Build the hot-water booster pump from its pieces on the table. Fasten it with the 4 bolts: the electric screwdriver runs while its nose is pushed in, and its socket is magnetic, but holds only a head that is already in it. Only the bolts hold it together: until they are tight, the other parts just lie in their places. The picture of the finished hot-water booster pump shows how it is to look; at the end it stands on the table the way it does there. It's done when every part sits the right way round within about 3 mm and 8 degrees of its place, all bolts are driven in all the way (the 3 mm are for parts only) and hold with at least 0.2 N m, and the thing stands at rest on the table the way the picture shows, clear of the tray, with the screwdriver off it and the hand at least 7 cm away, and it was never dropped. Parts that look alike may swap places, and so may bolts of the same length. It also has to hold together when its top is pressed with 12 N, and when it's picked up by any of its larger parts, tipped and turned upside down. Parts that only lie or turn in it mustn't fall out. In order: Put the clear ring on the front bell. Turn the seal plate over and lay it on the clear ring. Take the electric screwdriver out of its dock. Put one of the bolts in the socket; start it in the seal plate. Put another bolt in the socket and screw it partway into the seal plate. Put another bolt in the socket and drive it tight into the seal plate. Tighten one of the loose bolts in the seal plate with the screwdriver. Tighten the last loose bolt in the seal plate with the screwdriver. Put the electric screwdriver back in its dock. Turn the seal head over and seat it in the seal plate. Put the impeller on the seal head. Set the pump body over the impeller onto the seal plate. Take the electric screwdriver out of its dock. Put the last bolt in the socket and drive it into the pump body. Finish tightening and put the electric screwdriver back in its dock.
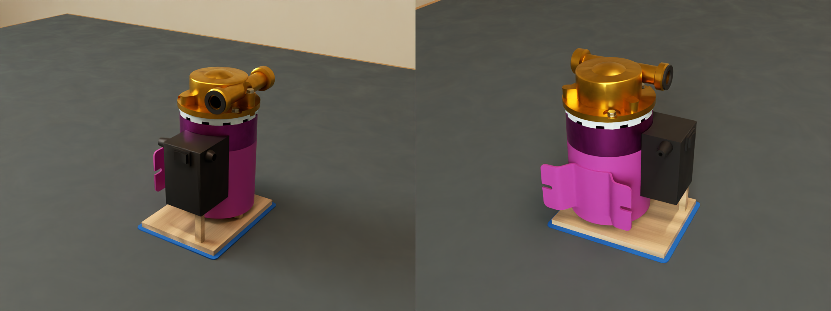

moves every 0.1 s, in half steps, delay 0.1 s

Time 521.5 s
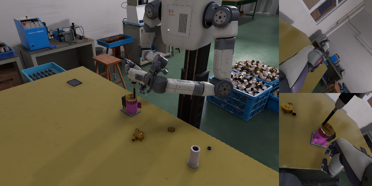C530 R504659519500600500408500462005t518533606i518561608m506544574r490540566l479539559e504618609 L485604507478490597597509523000t566405580i522453581m505456579r488463574l471458574e600624472

L500502500
L500504500
L500506500
hold
L502506499
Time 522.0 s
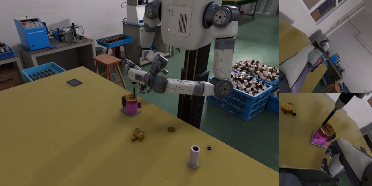C530 R504659519500600500408500462005t518533606i518561608m506544574r490540566l479539559e504618609 L485605507478491597597509523000t566405580i522453581m505456579r488463574l471458574e600624472

hold
hold
hold
L500506500
hold
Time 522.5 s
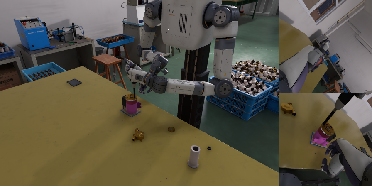C530 R504659519500600500408500462005t518533606i518561608m506544574r490540566l479539559e504618609 L485605507478491597597509522000t566405580i522453581m505456579r488463574l471458574e600624472

hold
hold
L499506498
hold
hold
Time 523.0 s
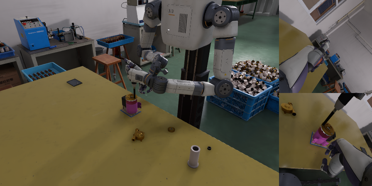C530 R504659519500600500408500462005t518533606i518561608m506544574r490540566l479539559e504618609 L485605507478491597597509522000t566405580i522453581m505456579r488463574l471458574e600624472

hold
hold
L500506500
hold
hold
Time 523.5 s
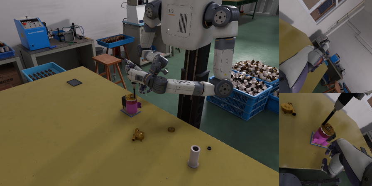C530 R504659519500600500408500462005t518533606i518561608m506544574r490540566l479539559e504618609 L485605507478491597597509522000t566405580i522453581m505456579r488463574l471458574e600624472

hold
hold
hold
hold
hold
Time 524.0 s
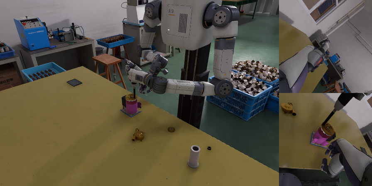C530 R504659519500600500408500462005t518533606i518561608m506544574r490540566l479539559e504618609 L485606507478491597597509522000t566405580i522453581m505456579r488463574l471458574e600624472

L501506498
L501508498
hold
hold
L500508500
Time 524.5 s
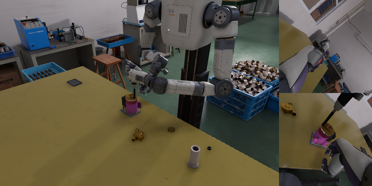C530 R504659519500600500408500462005t518533606i518561608m506544574r490540566l479539559e504618609 L485606507478491597597509522000t566405580i522453581m505456579r488463574l471457574e600624472

hold
L499508498
L499508498
hold
hold
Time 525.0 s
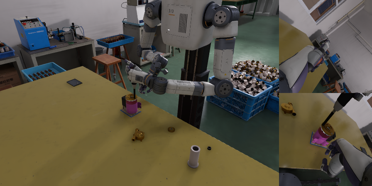C530 R504659519500600500408500462005t518533606i518561608m506544574r490540566l479539559e504618609 L485606507478491597597509522000t566405580i522453581m505456579r488463574l471457574e600624472

L499510498
hold
hold
hold
hold
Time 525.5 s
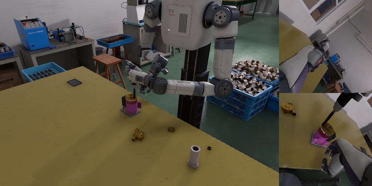C530 R504659519500600500408500462005t518533606i518561608m506544574r490540566l479539559e504618609 L485607507478491597597509522000t566405580i522453581m505456579r488463574l471457574e600624473

hold
hold
L500510500
hold
L499508498
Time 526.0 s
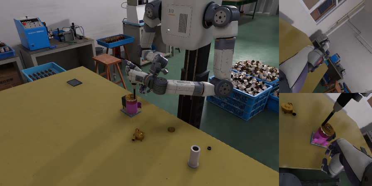C530 R504659519500600500408500462005t518533606i518561608m506544574r490540566l479539559e504618609 L485607507478491597597509523000t566405580i522453581m505456579r488463574l471457574e600624473

hold
L499508498
L499510498
hold
hold
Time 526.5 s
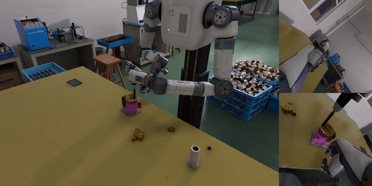C530 R504659519500600500408500462005t518533606i518561608m506544574r490540566l479539559e504618609 L485607507478491597597509523000t566405580i522453581m505456579r488463574l471457574e600624473

hold
hold
hold
hold
L499510498
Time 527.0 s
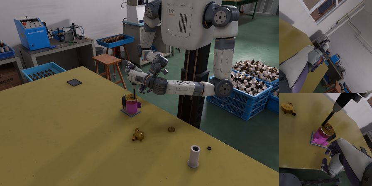C530 R504659519500600500408500462005t518533606i518561608m506544574r490540566l479539559e504618609 L485607507478492597597509523000t566406580i522453581m505456580r488463574l471457574e600624473

hold
hold
hold
L499508498
hold
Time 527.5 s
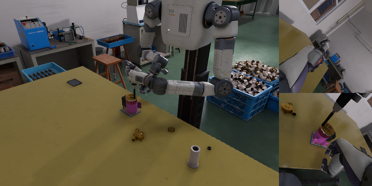C530 R504659519500600500408500462005t518533606i518561608m506544574r490540566l479539559e504618609 L485607507478492597597509522000t566406580i522453581m505456580r488463574l472457574e600624473

hold
hold
hold
hold
Le492512562
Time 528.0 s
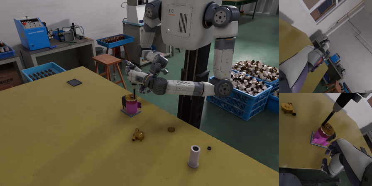C530 R504659519500600500408500462005t518533606i518561608m506544574r490540566l479539559e504618609 L485607507478492597597509522000t566406580i522453581m505456580r488463574l471457574e600624473

L500502500e494510554
L501498502e500502516
L500494500e504496478
L499490496
L501486498e502496477
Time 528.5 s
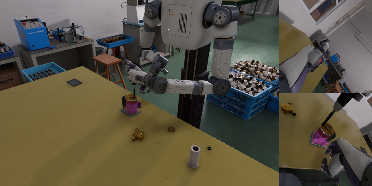C530 R504659519500600500408500462005t518533606i518561608m506544574r490540566l479539559e504618609 L485606507478492597597509522000t566406580i522453581m505456579r488463574l471457574e599625476

L501480502e503494474
L501478504
L501478502
L500480500
L499482498
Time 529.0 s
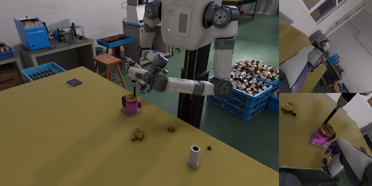C530 R504659519500600500408500462005t518533606i518561608m506544574r490540566l479539559e504618609 L485601507478490597597509523000t566405580i522453581m505456579r488463574l471457574e599624472

L499488498
L500490500
hold
hold
hold
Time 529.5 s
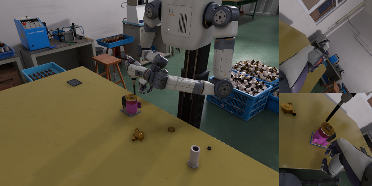C530 R504659519500600500408500462005t518533606i518561608m506544574r490540566l479539559e504618609 L485599507478490597597509523000t566405580i522453581m505456579r488463574l471457574e599624472

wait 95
L500498508498504501500
L500496523498510501500
L499494540498514501500e478498489
L495496551498518501500e471494477
L495502549498520501500e469492477
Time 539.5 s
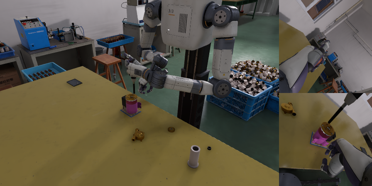C530 R504659519500600500408500462005t518533606i518561608m506544574r490540566l479539559e504618609 L485598512485490598598509516000t566405580i522453581m505456579r488463574l471458574e595624470

L496512538498518501500
L498520523498512501500
L501524512
L503518503
hold
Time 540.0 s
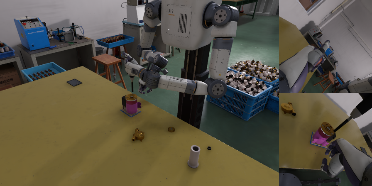C530 R504659519500600500408500462005t518533606i518561608m506544574r490540566l479539559e504618609 L485602520496491600599510504000t566405580i522453581m505456579r488463574l471457574e591623470

hold
hold
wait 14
L500500500
L500502500
L502504499
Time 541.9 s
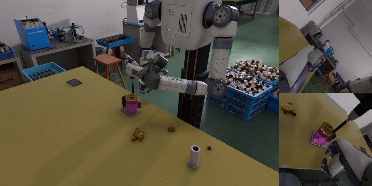C530 R504659519500600500408500462005t518533606i518561608m506544574r490540566l479539559e504618609 L485603520496491600599510505000t566405580i522453581m505456579r488463574l471458574e592623470

L502506499
L500506500
L500504500
L500502500
L500502500
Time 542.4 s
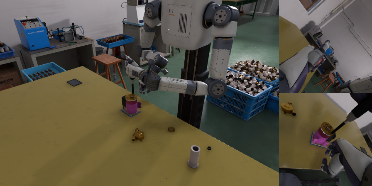C530 R504659519500600500408500462005t518533606i518561608m506544574r490540566l479539559e504618609 L485604520496491600599510505000t566405580i522453581m505456579r488463574l471458574e592624471

hold
L500500500
hold
hold
hold
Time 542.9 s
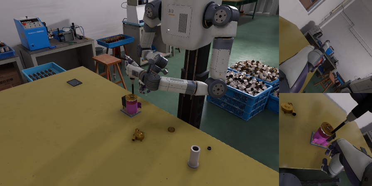C530 R504659519500600500408500462005t518533606i518561608m506544574r490540566l479539559e504618609 L485604520496491600599510505000t566405580i522453581m505456579r488463574l471457574e592624471

hold
hold
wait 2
L502502499
L502506499
hold
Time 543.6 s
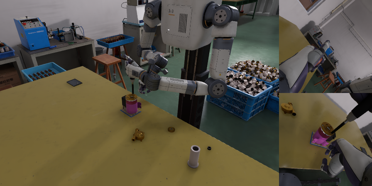C530 R504659519500600500408500462005t518533606i518561608m506544574r490540566l479539559e504618609 L485604520496491600599510505000t566405580i522453581m505456579r488463574l471457574e592624471

hold
hold
L500506500
hold
hold
L501506498
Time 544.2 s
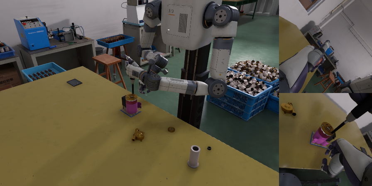C530 R504659519500600500408500462005t518533606i518561608m506544574r490540566l479539559e504618609 L486605520496492600599510504000t566405580i522453581m505456579r488463574l471457574e592624471

hold
L499506498
hold
hold
hold
